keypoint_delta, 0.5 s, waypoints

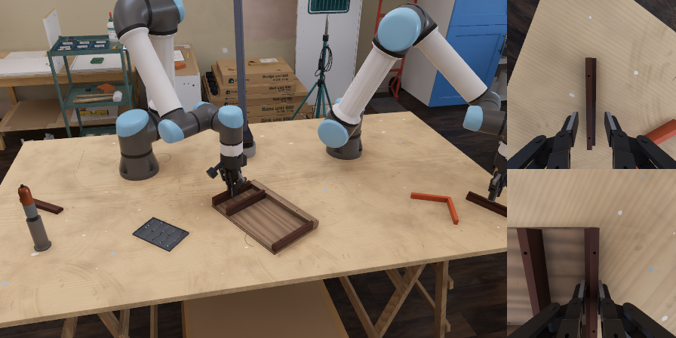R -65 815 1174, 0 100 0, -66 0 75, 15. L 819 787 1127, 0 100 0, -74 0 -67, 38. Camera 1615, 1 53 85, 100 -1 0

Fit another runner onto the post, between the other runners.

R500502500489500511509500489 L502512498502499504496499498
